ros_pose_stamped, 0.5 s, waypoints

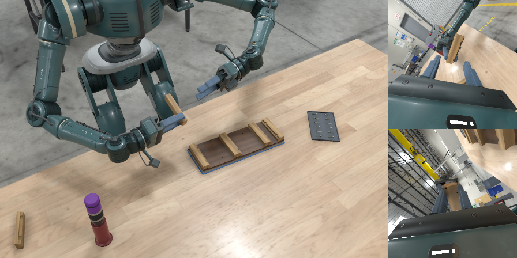R 457 -43 156, -1 100 7, -39 6 -92, 28. L 429 55 199, 1 -97 -25, -49 22 -84, 56. Base. Camera 1199 -474 949, -60 39 -70, 54 84 1
right_pose: {position: {x: 0.4571, y: -0.0426, z: 0.1556}, orientation: {x: -0.670, y: 0.135, z: 0.149, w: 0.714}}
right_gripper: {position: 0.0280}
left_pose: {position: {x: 0.4292, y: 0.0548, z: 0.1994}, orientation: {x: 0.203, y: -0.766, z: 0.591, w: 0.152}}
left_gripper: {position: 0.0555}
base: {forward: 0.0000, left: 0.0000, turn_left: 0.000}

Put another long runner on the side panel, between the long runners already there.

right_pose: {position: {x: 0.4566, y: -0.0039, z: 0.1687}, orientation: {x: -0.589, y: 0.156, z: 0.205, w: 0.766}}
right_gripper: {position: 0.0000}
left_pose: {position: {x: 0.4297, y: 0.0534, z: 0.1998}, orientation: {x: 0.202, y: -0.766, z: 0.591, w: 0.151}}
base: {forward: -0.0001, left: 0.0000, turn_left: 0.000}
